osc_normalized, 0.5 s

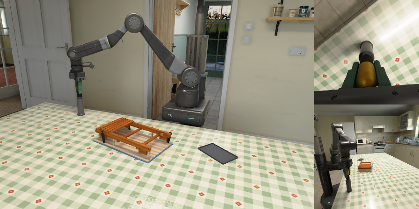R 318 -601 151, 0 0 -100, 50 86 0, 29. Base. Camera 1383 274 504, -90 -32 -31, -34 94 3

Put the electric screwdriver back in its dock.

[0.001, -0.002, 0.007, 0.000, 0.000, 0.000, -0.10, 0.000, 0.000, 0.000]
